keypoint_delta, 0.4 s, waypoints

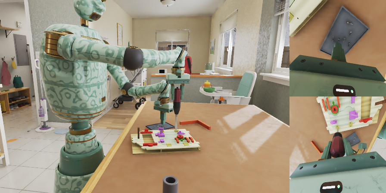R 168 201 958, 1 100 0, -99 1 -12, 34. L 110 379 1079, 0 100 0, -75 0 67, 0. Base. Camera 410, 0 20 98, 100 0 0

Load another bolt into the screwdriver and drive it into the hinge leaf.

R503500501490499498509499500 L500500500
